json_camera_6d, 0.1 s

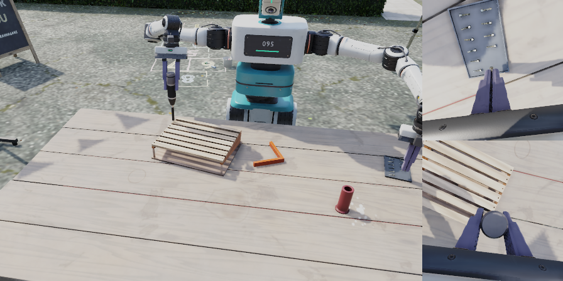R -169 -225 1450, -4 97 25, -100 -5 6, 36. L 747 102 1313, -3 84 55, 91 25 -33, 2. Base. Camera 875, 0 -83 -56
{"right": {"position": [-0.169, -0.225, 1.450], "rotation": [-0.070, 0.246, -0.967, -0.997, -0.053, 0.059], "gripper": 0.036}, "left": {"position": [0.747, 0.102, 1.313], "rotation": [0.409, -0.488, 0.771, 0.912, 0.246, -0.329], "gripper": 0.002}, "base": [0.000, 0.000, 0.000]}

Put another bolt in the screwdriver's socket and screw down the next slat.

{"right": {"position": [-0.169, -0.227, 1.449], "rotation": [-0.072, 0.246, -0.967, -0.997, -0.052, 0.061], "gripper": 0.020}, "left": {"position": [0.722, 0.094, 1.316], "rotation": [0.626, -0.368, 0.688, 0.774, 0.397, -0.492], "gripper": 0.000}, "base": [0.000, 0.000, 0.000]}
